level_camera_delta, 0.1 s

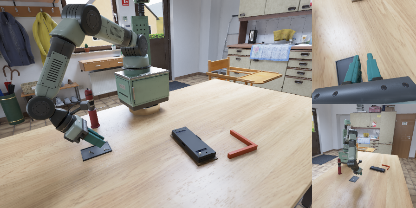R -230 356 546, 61 75 25, 38 0 -92, 18. Camera 1195, -2 37 93, 100 6 0

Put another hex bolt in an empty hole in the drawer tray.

R474501514503530489500
